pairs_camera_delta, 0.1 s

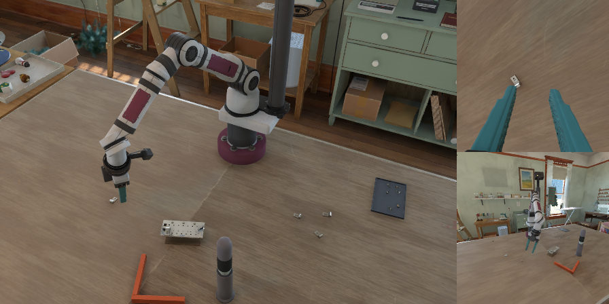R -311 114 1178, -16 56 82, 38 80 -47, 41. Camera 1718, -1 -75 -67

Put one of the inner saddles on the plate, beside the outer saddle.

position x=-16 y=-4 z=+17 rotation rx=-7.4 ry=+12.7 rz=+10.7
